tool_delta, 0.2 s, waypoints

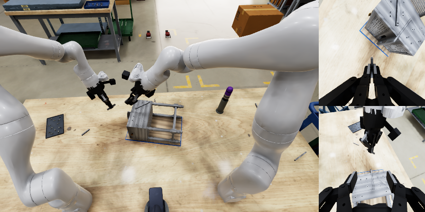R -130 541 507, -59 77 23, 27 -7 96, 68. L -268 659 552, 34 93 -13, 51 -30 -81, 4. Camera 821, 0 77 63, 100 0 0

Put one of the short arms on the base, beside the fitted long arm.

R509492494499509511500 L523536477485508477496
